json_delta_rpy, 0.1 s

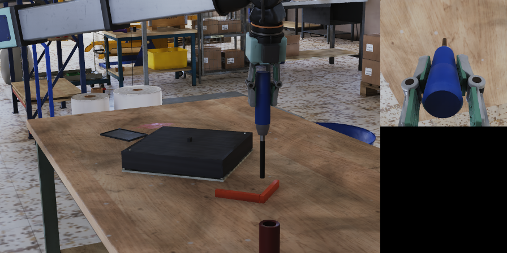R 631 -676 314, 4 18 -98, 96 -28 -1, 32. Base. Camera -14 -1791 583, 38 89 -25, 92 -40 -2

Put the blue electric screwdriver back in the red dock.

{"arm": {"position": {"x": -9.8, "y": -19.8, "z": -0.1}, "grip": 0.00}}
